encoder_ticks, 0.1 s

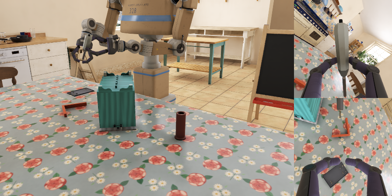R joints 16 5 -30 111 38 -98 31, 441 -175 221, 44 11 -89, 75 -60 29, 11, tips 0 -15 130, 0 13 130. L joints 5 -6 -20 95 -9 -7 141, 524 20 345, 87 -49 8, -35 -49 79, 23, tips 0 20 145, 0 -19 146. Torso joints 635. Base. Camera 1268 1015 494, -72 -61 -33, -64 77 -1
2228,2107,1705,3309,2475,938,2396,11,0,-15,130,0,13,130,2100,1981,1815,3126,1945,1972,3648,23,0,20,145,0,-19,146,635,0,0,2048

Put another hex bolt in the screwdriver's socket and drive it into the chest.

2201,2072,1797,3233,2463,950,2303,10,0,-14,130,0,13,130,2099,2010,1808,3176,1986,1928,3544,8,0,-5,134,0,19,124,635,0,0,2048
